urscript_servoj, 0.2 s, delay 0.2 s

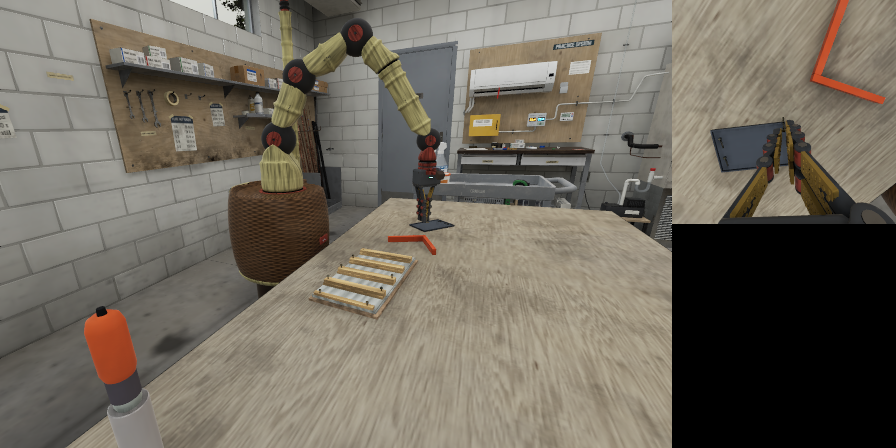R joints -18 24 27 98 0 31 -116, 549 167 821, 0 0 -100, -72 -69 0, 6. Torso joints 189. Base. Camera 716 -966 1141, -41 86 -29, 91 42 -3
servoj([-0.3093, 0.4174, 0.4721, 1.7087, -0.0031, 0.5409, -2.0229])
rq_move(243)
set_torso([0.189])
set_base([0.000, 0.000, 0.0000])

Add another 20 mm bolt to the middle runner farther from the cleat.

servoj([-0.1427, 0.4082, 0.4644, 1.7008, -0.0003, 0.5708, -1.9754])
set_base([0.000, 0.000, -0.0001])
